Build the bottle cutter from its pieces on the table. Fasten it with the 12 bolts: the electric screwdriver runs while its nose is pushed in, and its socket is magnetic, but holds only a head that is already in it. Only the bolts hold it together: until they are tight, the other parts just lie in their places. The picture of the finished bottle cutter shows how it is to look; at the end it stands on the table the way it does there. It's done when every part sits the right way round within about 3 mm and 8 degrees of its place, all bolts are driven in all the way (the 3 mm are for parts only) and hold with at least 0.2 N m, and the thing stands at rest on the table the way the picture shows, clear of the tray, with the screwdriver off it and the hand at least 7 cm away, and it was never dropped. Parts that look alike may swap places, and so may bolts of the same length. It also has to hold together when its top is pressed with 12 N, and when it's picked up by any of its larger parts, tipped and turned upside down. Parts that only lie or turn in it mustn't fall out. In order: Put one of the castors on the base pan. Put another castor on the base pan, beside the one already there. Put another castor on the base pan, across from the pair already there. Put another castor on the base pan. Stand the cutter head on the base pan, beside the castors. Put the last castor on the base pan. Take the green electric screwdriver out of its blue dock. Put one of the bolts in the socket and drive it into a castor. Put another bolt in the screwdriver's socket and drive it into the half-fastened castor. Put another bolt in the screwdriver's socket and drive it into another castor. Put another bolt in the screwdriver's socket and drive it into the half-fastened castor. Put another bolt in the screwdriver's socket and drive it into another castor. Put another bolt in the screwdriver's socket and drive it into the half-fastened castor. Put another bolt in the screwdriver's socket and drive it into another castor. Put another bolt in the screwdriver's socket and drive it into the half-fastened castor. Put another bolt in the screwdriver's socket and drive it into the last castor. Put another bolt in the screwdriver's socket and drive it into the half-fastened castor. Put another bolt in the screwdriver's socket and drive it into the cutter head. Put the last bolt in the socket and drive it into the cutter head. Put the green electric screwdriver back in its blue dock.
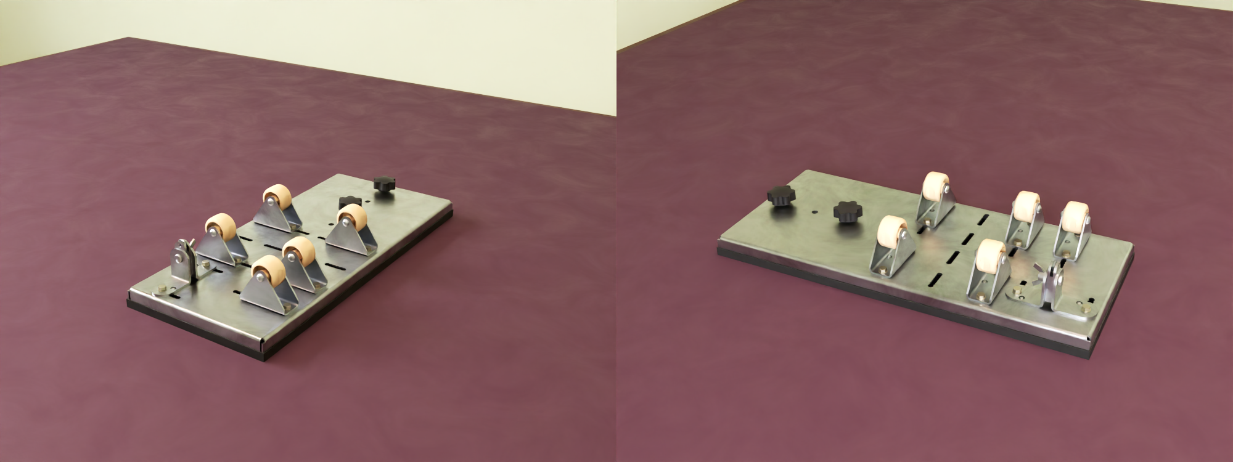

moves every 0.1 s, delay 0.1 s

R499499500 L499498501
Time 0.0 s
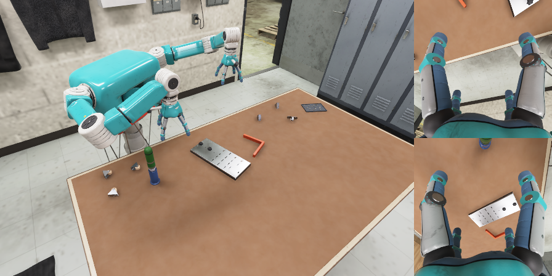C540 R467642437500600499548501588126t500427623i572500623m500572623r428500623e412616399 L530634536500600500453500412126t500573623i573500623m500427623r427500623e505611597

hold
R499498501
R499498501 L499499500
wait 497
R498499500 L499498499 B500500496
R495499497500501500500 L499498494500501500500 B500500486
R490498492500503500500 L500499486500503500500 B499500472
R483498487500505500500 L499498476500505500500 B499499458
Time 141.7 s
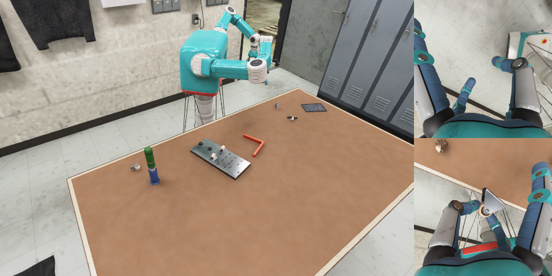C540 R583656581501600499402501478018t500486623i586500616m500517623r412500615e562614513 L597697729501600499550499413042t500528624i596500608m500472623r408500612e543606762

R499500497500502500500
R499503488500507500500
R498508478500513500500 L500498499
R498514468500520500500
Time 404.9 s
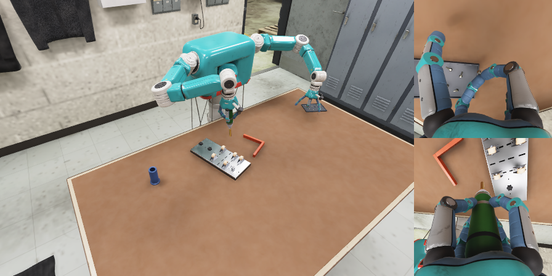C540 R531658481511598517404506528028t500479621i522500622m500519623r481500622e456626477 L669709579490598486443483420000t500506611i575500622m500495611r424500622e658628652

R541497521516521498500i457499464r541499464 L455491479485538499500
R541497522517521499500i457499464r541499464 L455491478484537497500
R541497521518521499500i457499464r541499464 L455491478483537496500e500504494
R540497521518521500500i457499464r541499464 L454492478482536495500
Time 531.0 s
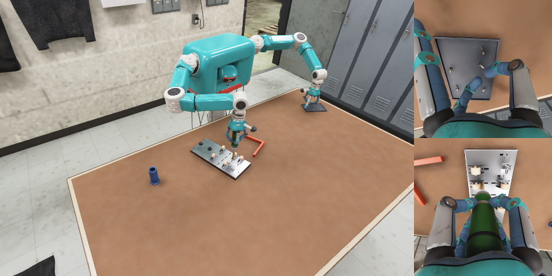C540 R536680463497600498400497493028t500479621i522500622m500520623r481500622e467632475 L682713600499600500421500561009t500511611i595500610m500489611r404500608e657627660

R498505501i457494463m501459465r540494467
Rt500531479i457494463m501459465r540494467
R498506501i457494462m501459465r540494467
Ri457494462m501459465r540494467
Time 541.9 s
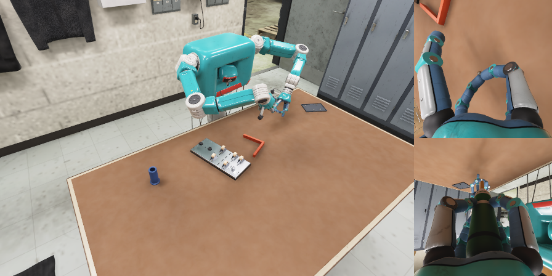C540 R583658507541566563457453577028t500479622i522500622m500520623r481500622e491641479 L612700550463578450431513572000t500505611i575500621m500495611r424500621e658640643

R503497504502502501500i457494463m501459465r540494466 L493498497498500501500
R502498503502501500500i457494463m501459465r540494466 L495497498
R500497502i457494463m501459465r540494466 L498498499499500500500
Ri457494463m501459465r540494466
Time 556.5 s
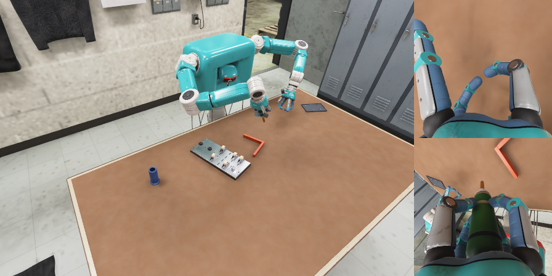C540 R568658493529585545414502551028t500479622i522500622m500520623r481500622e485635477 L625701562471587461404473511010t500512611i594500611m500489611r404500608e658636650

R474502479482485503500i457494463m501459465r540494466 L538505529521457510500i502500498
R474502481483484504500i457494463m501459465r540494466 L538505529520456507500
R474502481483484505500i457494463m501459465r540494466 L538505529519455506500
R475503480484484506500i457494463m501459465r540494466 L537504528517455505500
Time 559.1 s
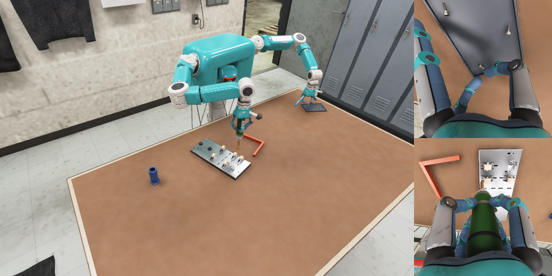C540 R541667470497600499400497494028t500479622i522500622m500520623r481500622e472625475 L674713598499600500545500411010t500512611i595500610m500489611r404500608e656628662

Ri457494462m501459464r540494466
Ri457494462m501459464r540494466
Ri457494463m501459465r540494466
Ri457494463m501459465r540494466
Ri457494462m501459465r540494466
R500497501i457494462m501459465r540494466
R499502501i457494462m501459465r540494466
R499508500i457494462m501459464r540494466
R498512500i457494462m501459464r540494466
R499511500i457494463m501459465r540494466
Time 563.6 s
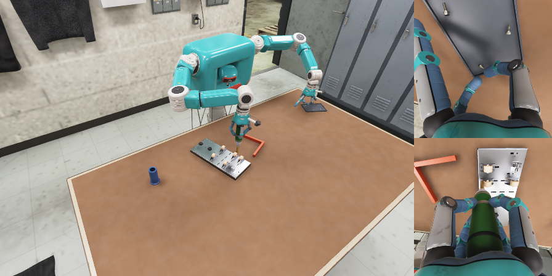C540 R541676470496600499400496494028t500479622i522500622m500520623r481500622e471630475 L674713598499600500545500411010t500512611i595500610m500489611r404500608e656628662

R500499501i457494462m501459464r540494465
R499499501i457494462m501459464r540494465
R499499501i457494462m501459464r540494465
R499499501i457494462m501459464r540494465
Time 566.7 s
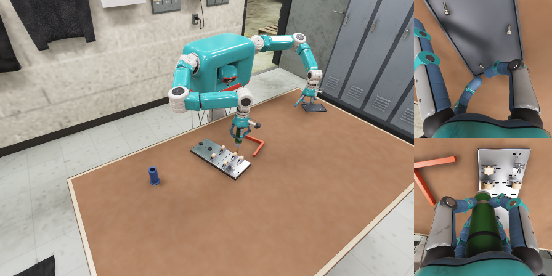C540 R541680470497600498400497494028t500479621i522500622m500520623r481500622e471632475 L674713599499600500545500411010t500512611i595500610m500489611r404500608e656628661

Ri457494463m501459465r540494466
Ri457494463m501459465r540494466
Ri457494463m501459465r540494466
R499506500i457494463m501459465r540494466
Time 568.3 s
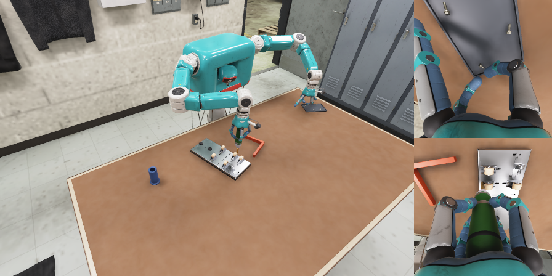C540 R541680470497600498400497494028t500479621i522500622m500520623r481500622e471632475 L674713599499600500545500411010t500512611i595500610m500489611r404500608e656628662

Ri458494463m501459465r540494466
Rt500530480i458494464m501459465r540494466
Ri458494463m501459465r540494466
Ri458494463m501460465r540494466
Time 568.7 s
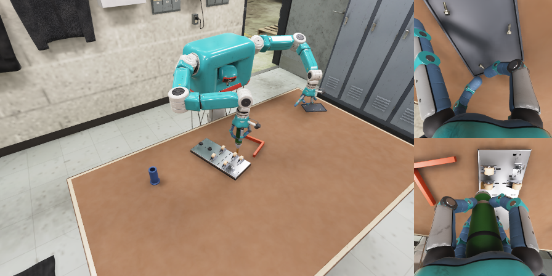C540 R541680470497600498400497494028t500479621i522500622m500520623r481500622e471632475 L674713599499600500545500411010t500512611i595500610m500489611r404500608e656628661

Ri458494463m501460465r540494466
Ri458494463m501460465r540494466
Ri458494463m501460465r540494466
Ri458494463m501460465r540494466
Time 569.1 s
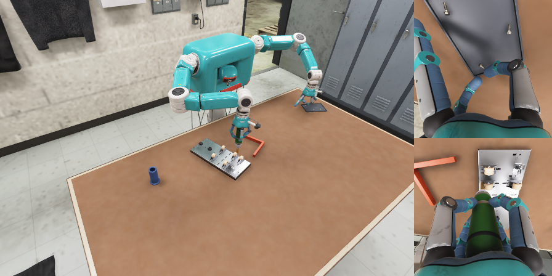C540 R541680470497600498400497494028t500479621i522500622m500520622r481500622e471632475 L674713599499600500545500411010t500512611i595500610m500489611r404500608e656628661

Ri458494463m501460465r540494466
Ri458494463m501460465r540494466
Ri458494463m501460465r540494466
Ri458494463m501460465r540494466
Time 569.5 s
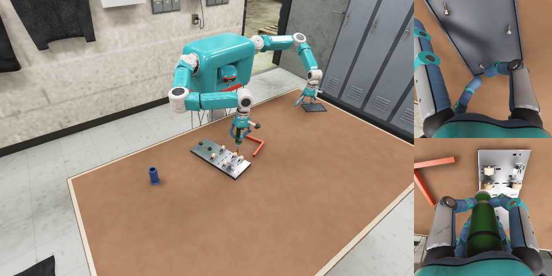C540 R541680470497600498400497494028t500479621i522500622m500520622r481500622e471632475 L674713599499600500545500411010t500512611i595500610m500489611r404500608e656628662

Rt500531479i458494463m501460465r540494466
Ri458494463m501460465r540494466
Rt500530480i458494464m501460466r540494467
Ri458494464m501460466r540494466
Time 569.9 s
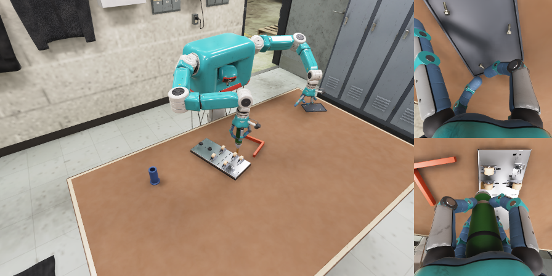C540 R541680470497600498400497494028t500479621i522500622m500520622r481500622e471632475 L674713599499600500545500411010t500512611i595500610m500489611r404500608e656628662

Ri458494463m501460465r540494466
Rt500531479i458494463m501460465r540494466
Ri458494463m501460465r540494466
Ri458494464m501460466r540494467
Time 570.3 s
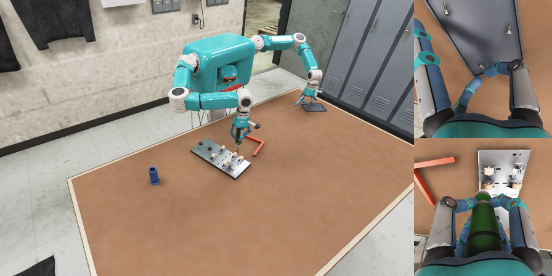C540 R541680470497600498400497494028t500479621i522500622m500520622r481500622e471632475 L674713599499600500545500411010t500512611i595500610m500489611r404500608e656628662

Rt500530480i458494464m501460466r540494466
Ri458494464m501460466r540494466
Ri458494463m501460465r540494466
Rt500531479i458494463m501460465r540494466
Ri458494463m501460466r540494466
Ri458494464m501460466r540494466
Rt500530480i458494463m501460466r540494466
Ri458494463m501460466r540494466
Ri458494463m501460466r540494466
Rt500531479i458494463m501460466r540494466
Ri458494463m501460466r540494466
Ri458494463m501460466r540494466
Rt500530480i458494463m501460466r540494466
Ri458494463m501460466r540494466
Ri458494463m501460466r540494466
Rt500531479i458494463m501460466r540494466
Ri458494463m501460466r540494466
Ri458494463m501460466r540494466
Rt500530480i458494464m501460466r540494466
Ri458494463m501460466r540494466
Ri458494463m501460466r540494466
R498500501t500531479i458494463m501460466r540494466 L499502500501500500500
R498492501i458494463m501460466r540494466 L498507501502501500500
R499483500i458494463m501460466r540494466 L498509501502501501500
R499474500i457494463m501460466r540494466 L499509501
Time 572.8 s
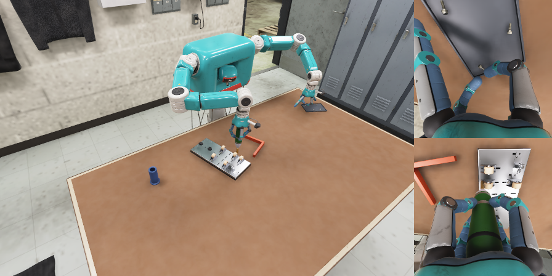C540 R541679470497600499400497494028t500479622i522500622m500520623r481500622e471631475 L674715599499600501545502411010t500512611i595500610m500489611r404500608e657629661

R499470501i457494463m501460466r540494466 L500507501501500500500
R499476501i457494463m501460466r540494466 L500505501
R499482501i458494463m501460466r540494466 L500503501
R500487501i458494463m501460466r540494466 L499502501t500498500i502500498m500502500
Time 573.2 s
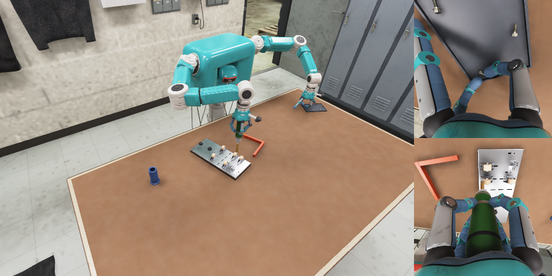C540 R541670470497600499400497494028t500479622i522500622m500520623r481500622e471627475 L674719599498600503545503411010t500512611i595500610m500489611r404500608e657632659

R500490501i458494463m501460466r540494466 L499501502t500495500m500505500
R500493501i457494463m501460466r540494466
Ri457494463m501460466r540494466 Lt500496500m500505500
Ri458494463m501460466r540494466 Lt500496501i502500498m500505500
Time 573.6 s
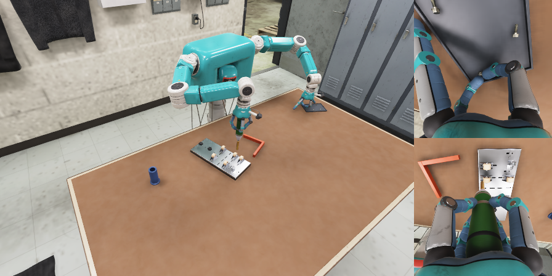C540 R541667470497600499400496494028t500479622i522500622m500520623r481500622e472625475 L674719599499600503545503411001t500507610i594500610m500492611r404500608e657632659

Ri458494463m501460466r540494466 Lt500499500m500502499
Ri458494463m501460466r540494466 Lt500498498i500500499m500505496r503500502
Ri457494463m501460466r540494466 Li499500501r505500504
Ri457494463m501460466r540494466 Lt500497498i498500502m500506496r505500504
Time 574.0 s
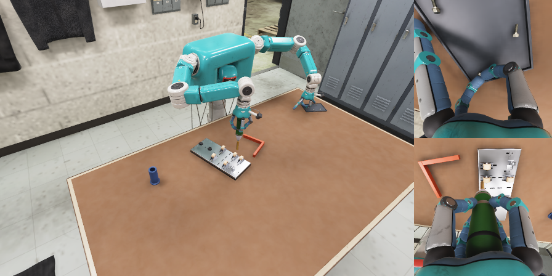C540 R541666470497600499400497494028t500479622i522500622m500520623r481500622e472625475 L674719599499600503545503411000t500505611i594500611m500494611r404500609e657632659

Ri457494463m501460466r540494466 Lt500496498i498500501r504500503
Ri458494463m501460466r540494466 Li498500502m500507496r505500504
Ri458494463m501460466r540494465 Lt500495497i497500502m500508495r505500504
Ri457494463m501460466r540494465 Li494500504m500509494r506500504
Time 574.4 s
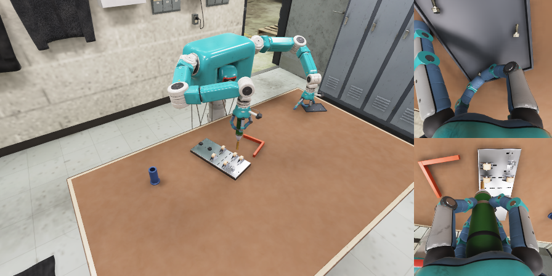C540 R541667470497600499400497494028t500479622i522500622m500520623r481500622e472625475 L674719599499600503545503411000t500505610i590500613m500494611r410500613e657632659

Ri457494463m501460466r540494465 Lt500494496m500510493
Ri457494463m501460466r540494466 Li494500504r506500504
Rt500531478i457494463m501460466r540494466 L500498500
Ri457494463m501460466r540494466 L499495500i494500504
Ri457494463m501460466r540494465 L499490501r506500504
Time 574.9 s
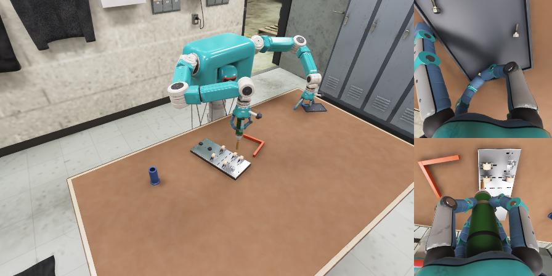C540 R541667470497600499400497494028t500479621i522500622m500520623r481500622e472625475 L674719599499600503545503411000t500505611i587500616m500494611r413500615e657632659

Ri457494463m501460466r540494466 L500485501t500494495i494500503r506500503
R499496501t500531479i457494463m501460466r540494466 L500484501i496500502r505500503
Ri457494463m501460466r540494466 L499487501i496500502r504500502
Ri457494463m501460466r540494465 L499491500i496500502r504500502
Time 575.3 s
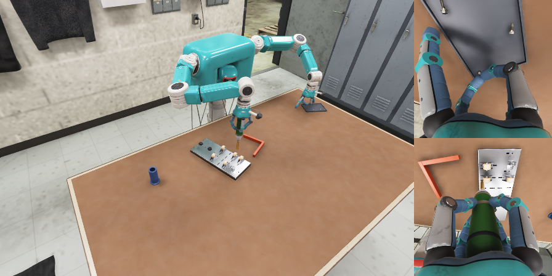C540 R541666470497600499400496494028t500479621i522500622m500520623r481500622e472625475 L674714599499600503545503411000t500505611i581500619m500494611r420500620e657629660

Ri457494463m501460466r540494465 L500493500i496500502
Rt500531478i457494463m501460466r540494465
Ri457494463m501460466r540494466 Li497500501r502500501
Ri457494463m501460466r540494465
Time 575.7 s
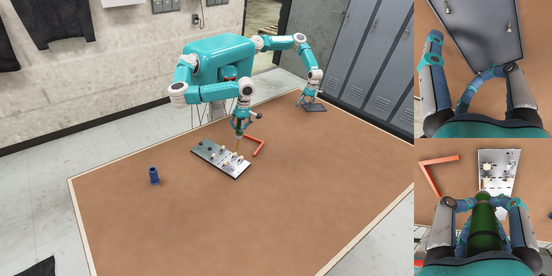C540 R541666470497600499400496494028t500479621i522500622m500520623r481500622e472625475 L674712599498600503545503411000t500505611i577500621m500494611r423500621e657628661

Ri457494463m501460466r540494465
Ri457494463m501460466r540494466
Rt500531479i457494463m501460466r540494466
Ri457494463m501460466r540494465
Ri457494463m501460466r540494465
Rt500531478i457494463m501460466r540494465
Ri457494463m501460466r540494465
Ri457494463m501460467r540494466
Ri457494463m501460467r540494466
Ri457494463m501460467r540494466 L499498500500501500500
R503496504502503499500i457494463m501460466r540494465 L493497496498508501500
R508495508505508497500i457494463m501460466r540494465 L486495491496517503500
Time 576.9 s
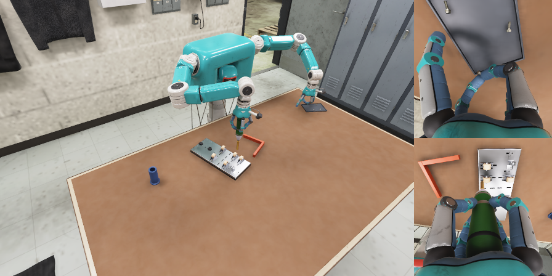C540 R541666470497600499400496494028t500479621i522500622m500520623r481500622e472625475 L674712599498600503544504410000t500505611i575500622m500494611r424500622e657628661

R514494513507513495500i457494463m501460467r540494466 L478493484493528504500e500496499
R518494517509517495500i457494463m501460467r540494466 L471492479490537504500
R522493520512521495500i457494463m501460467r540494466 L465492475487543503500
R525493523515523494500i457494463m501460467r540494466 L463493474486546502500
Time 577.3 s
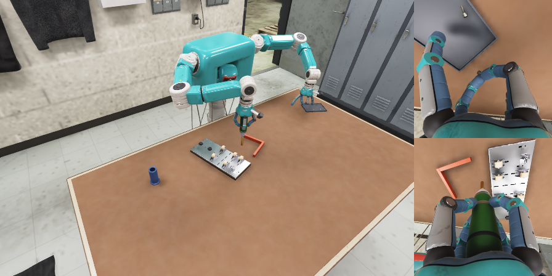C540 R547665475503600509401502512028t500479621i522500622m500520623r481500622e474626475 L665710592493600495506495400000t500505611i575500622m500494611r424500622e657627660

R526491524516524495500i457494463m501460467r540494466 L463491473485547501500
R526491524517525497500i457494463m501460467r540494466 L463491473484546499500
R526491524518524498500i457494463m501460467r540494466 L464492473482545497500
R526492524519523498500i457494463m501460466r540494465 L464492473481545496500
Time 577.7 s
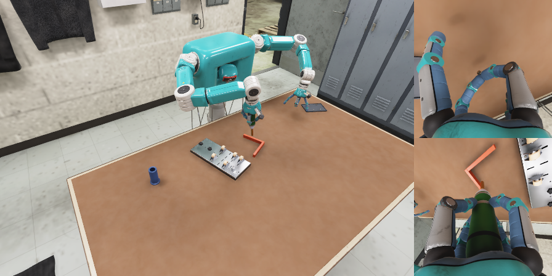C540 R559663485517594528412501547028t500479621i522500622m500520623r481500622e480629475 L649707579483597481442475423000t500505611i575500622m500494611r424500622e657630658

R526493525520523500500i457494463m501460466r540494465 L463492473480545494500e502507489
R526493525521522501500i457494463m501460467r540494466 L463491473479544492500
R524492524522520502500i457494463m501460467r540494466 L463491474478543490500m500509493
R523491522521519503500i457494463m501460467r540494466 L464492474477541489500
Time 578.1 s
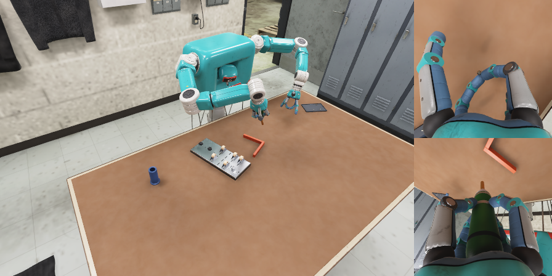C540 R571661496530583547433483572028t500479621i522500622m500520623r481500622e485635477 L633704567474591467407468485000t500505611i575500622m500494611r424500622e658634653

R520493519518516503500t500531479i457494463m501460467r540494466 L464493475477539488500
R517495516515512503500i457494463m501460467r540494466 L465493475476537487500
R512495512512508502500i457494463m501460467r540494466 L470493478479532488500
R509495509509506502500i457494463m501460467r540494466 L477494483483524490500
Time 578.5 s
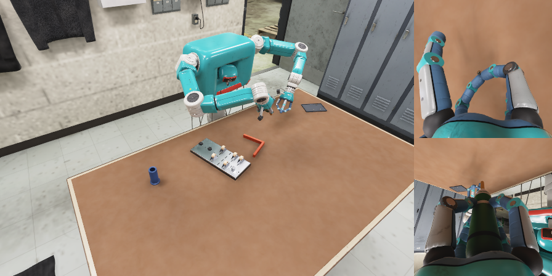C540 R580659504539570560452460578028t500479621i522500622m500520623r481500622e489639478 L617701555466582454413491548000t500505611i575500622m500494611r424500622e657640646

R506496506505504501500i457494463m501460467r540494466 L485495489488516493500
R504497505503503501500i457494463m501460467r540494466 L490497494493510495500
R502497504503502500500i457494463m501460467r540494466 L494498497496506497500
R501497503502501500500i457494463m501460467r540494466 L496498498497503499500
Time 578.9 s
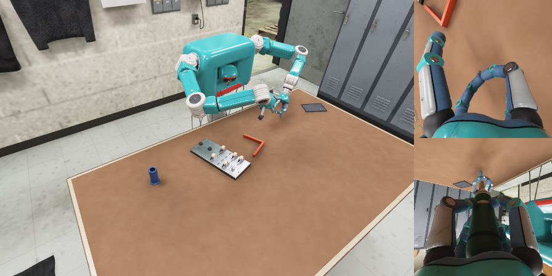C540 R584658507542565564459451577028t500479621i522500622m500520623r481500622e491641479 L610700549462577449429511570000t500505611i575500622m500494611r424500622e657643642

Ri457494463m501460467r540494466
R499498501500500500500i457494463m501460467r540494466
R499498501i457494463m501460467r540494466
Ri457494463m501460467r540494466
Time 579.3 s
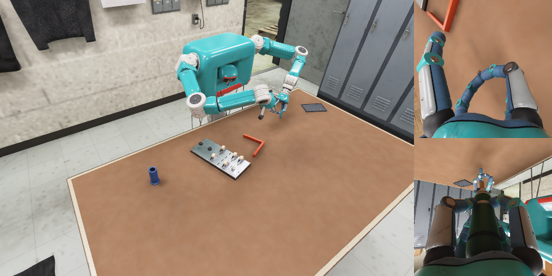C540 R584658508543564564460450576028t500479621i522500622m500520623r481500622e491641479 L609700549461576448431514571000t500505611i575500622m500494611r424500622e657644642

Ri457494463m501460467r540494466 L500498501500500499500
Ri457494463m501460467r540494466
Ri457494463m501460467r540494466
Ri457494463m501460467r540494466
